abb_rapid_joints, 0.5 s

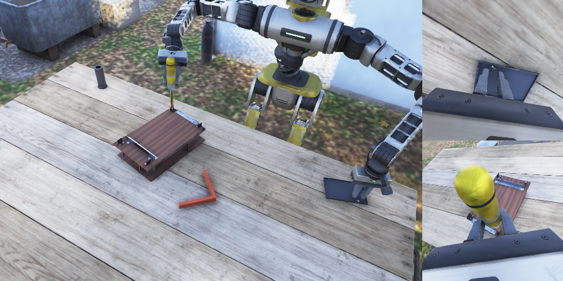R joints 113 111 -117 125 91 -39 -14, 401 -378 226, 72 33 -61, 42 -91 1, 33. L joints 70 69 -95 90 -98 66 40, 420 411 31, 1 0 -100, 29 -96 0, 19. Torso joints 406. Base. Camera 1273 182 921, -66 -28 -70, -44 90 6
T_ROB_R: MoveAbsJ [113.5,111.3,-117.2,125.2,91.4,-39.1,-14.4], vmax, fine, tool0;
T_ROB_R: g_MoveTo 33.2;
T_ROB_L: MoveAbsJ [70.4,69.0,-95.2,89.7,-97.5,66.4,39.7], vmax, fine, tool0;
T_ROB_L: g_MoveTo 19.4;
Set_torso [406.0];
Set_base [0.0,0.0,0.0];

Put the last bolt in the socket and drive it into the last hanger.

T_ROB_R: MoveAbsJ [113.5,111.5,-117.1,125.3,91.5,-39.2,-14.4], vmax, fine, tool0;
T_ROB_R: g_MoveTo 23.7;
T_ROB_L: MoveAbsJ [69.5,68.1,-95.3,88.1,-97.5,65.3,39.2], vmax, fine, tool0;
